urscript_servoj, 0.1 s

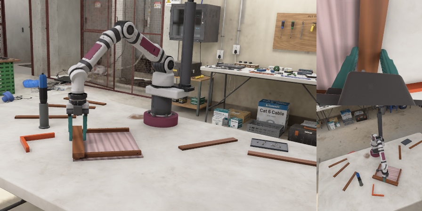R joints 8 54 79 -14 55 -70, 484 -64 34, 1 0 -100, 74 -67 1, 39. Camera 1323 849 468, -81 -53 -24, -56 83 5
servoj([0.1323, 0.9368, 1.3725, -0.2526, 0.9664, -1.2209])
rq_move(130)

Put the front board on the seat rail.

servoj([0.1337, 0.9427, 1.3707, -0.2479, 0.9622, -1.2209])
rq_move(162)
